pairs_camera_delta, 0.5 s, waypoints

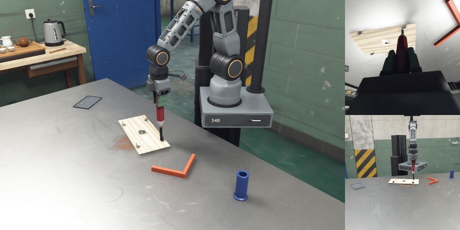R -51 -55 1224, 2 88 47, 47 41 -79, 28. Base. Camera 1477, -2 -88 -47

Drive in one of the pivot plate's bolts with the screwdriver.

position x=+0 y=-3 z=-1 rotation rx=+0.3 ry=+0.0 rz=+0.3 grip=-28 | base forward=+0 left=+0 turn_left=+0.0
